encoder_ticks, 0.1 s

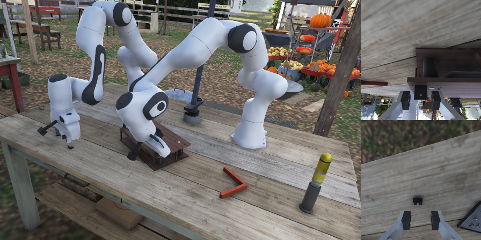R joints 0 29 1 125 -2 26 -162, 615 -345 55, 1 -1 -100, -25 -97 0, 30. L joints 29 36 2 101 3 73 7, 525 73 96, -46 20 -86, -38 -93 -1, 33. Camera 1263 511 648, -82 -38 -43, -45 89 8
2047,2376,2065,3473,2023,2342,201,30,2373,2452,2072,3202,2084,2877,2129,33

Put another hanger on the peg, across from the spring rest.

2048,2376,2065,3473,2023,2342,201,30,2374,2451,2072,3203,2084,2876,2129,34
